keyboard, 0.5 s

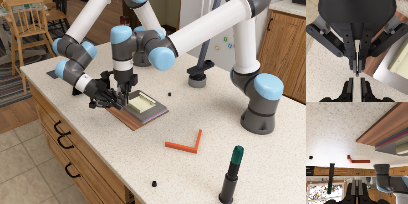R -142 640 904, 84 46 -30, 33 0 94, 2. L -110 600 891, 0 100 0, 34 0 94, 12. Camera 761, 1 57 82, 100 -1 0

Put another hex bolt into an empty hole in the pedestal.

R> x1 L> a1 f6 w1
